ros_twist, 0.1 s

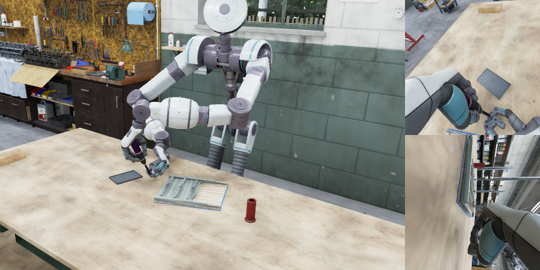R 677 -53 798, 84 -14 -53, 27 95 18, 0, tips 24 50 133, 28 66 135, 9 55 84. L 730 -70 923, -41 15 -90, -70 57 42, 23, tips 19 -30 153, 33 -72 154, 7 -74 154. Base. Camera 1921 1086 1608, -79 -52 -33, -56 83 3

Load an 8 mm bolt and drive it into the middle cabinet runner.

right_twist: {linear: {x: 0.000, y: 0.000, z: 0.000}, angular: {x: 0.00, y: 0.00, z: 0.00}}
right_gripper: {position: 0.000}
right_thumb: {thumb_x: 0.000, thumb_y: 0.000, thumb_z: 0.000}
right_index: {index_x: 0.000, index_y: 0.000, index_z: 0.000}
right_middle: {middle_x: 0.000, middle_y: 0.000, middle_z: 0.000}
left_twist: {linear: {x: 0.004, y: 0.002, z: 0.007}, angular: {x: 0.10, y: -0.02, z: 0.17}}
left_gripper: {position: 0.008}
left_thumb: {thumb_x: 0.000, thumb_y: 0.000, thumb_z: 0.000}
left_index: {index_x: 0.000, index_y: 0.000, index_z: 0.000}
left_middle: {middle_x: 0.000, middle_y: 0.000, middle_z: 0.000}
cmd_vel: {linear: {x: 0.000, y: 0.000}, angular: {z: 0.00}}
